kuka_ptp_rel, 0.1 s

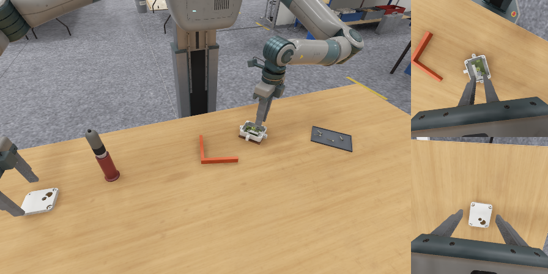R joints 55 72 -73 69 -94 71 -88, 524 -694 55, 0 1 -100, -99 11 0, 98. L joints 56 28 -75 118 63 -100 116, 469 84 88, -2 -1 -100, -54 84 0, 22. Torso joints 757. Base. Camera 994 -313 589, -69 23 -69, 32 95 0

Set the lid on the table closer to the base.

R: PTP_REL {A1 -0.75, A2 -0.42, A3 -0.16, A4 -0.10, A5 -0.13, A6 -0.93, A7 0.31}
L: GRIP(21.4)
